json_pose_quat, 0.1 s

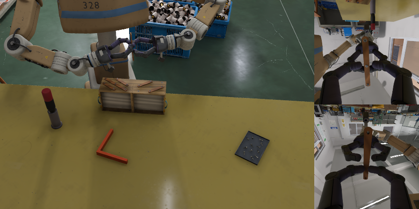R 400 58 1091, 0 95 31, -100 0 0, 6, tips 0 -13 130, 0 11 131. L 401 54 1067, -2 -100 -3, 100 -2 1, 21, tips 0 20 129, 0 -18 129. Base. Camera 1437 -134 1781, -69 20 -70, 27 96 1
{"right": {"position": [0.400, 0.058, 1.091], "rotation": [0.572, -0.415, 0.416, 0.572], "gripper": 0.006, "thumb": [0.000, -0.013, 0.130], "index": [0.000, 0.011, 0.131]}, "left": {"position": [0.401, 0.054, 1.067], "rotation": [0.487, 0.516, 0.501, -0.496], "gripper": 0.021, "thumb": [0.000, 0.020, 0.129], "index": [0.000, -0.018, 0.129]}, "base": [0.000, 0.000, 0.000]}

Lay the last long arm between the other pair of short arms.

{"right": {"gripper": 0.000, "thumb": [0.000, -0.007, 0.127], "index": [0.000, 0.003, 0.126]}, "left": {"position": [0.400, 0.046, 1.067], "rotation": [0.487, 0.516, 0.501, -0.495], "gripper": 0.017, "thumb": [0.000, 0.018, 0.128], "index": [0.000, -0.015, 0.129]}}
